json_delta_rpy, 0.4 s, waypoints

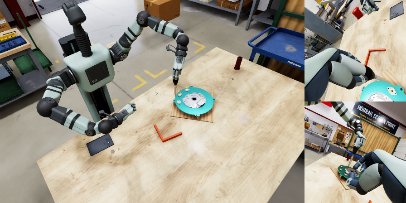R 486 0 211, -38 64 -67, 25 76 59, 3, tips 15 28 91, 15 51 92, 5 36 62, -8 34 56. L 521 312 277, 1 -7 -100, -57 82 -6, 27, tips 13 -19 104, 20 -59 105, 5 -58 105, -8 -36 47. Base. Camera 1124 -329 983, -56 41 -72, 65 75 -7

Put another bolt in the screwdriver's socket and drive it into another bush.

{"right": {"position": {"x": -12.7, "y": -41.2, "z": -16.2}, "rotation": {"roll": -7.0, "pitch": -12.4, "yaw": 9.7}, "grip": 0.04, "thumb": {"thumb_x": 0.1, "thumb_y": -0.4, "thumb_z": -0.7}, "index": {"index_x": 0.7, "index_y": 0.2, "index_z": 0.1}, "middle": {"middle_x": 0.0, "middle_y": 0.0, "middle_z": 0.1}, "ring": {"ring_x": 0.0, "ring_y": 0.1, "ring_z": 0.3}}, "left": {"position": {"x": -2.6, "y": 19.2, "z": -22.7}, "rotation": {"roll": 0.6, "pitch": 0.9, "yaw": 8.4}, "grip": 0.14, "thumb": {"thumb_x": 2.8, "thumb_y": -28.9, "thumb_z": -10.9}, "index": {"index_x": -2.7, "index_y": 15.0, "index_z": -5.0}, "middle": {"middle_x": 0.2, "middle_y": 12.0, "middle_z": -4.2}}, "base": {"forward": 0.0, "left": 0.1, "turn_left": 0.0}}
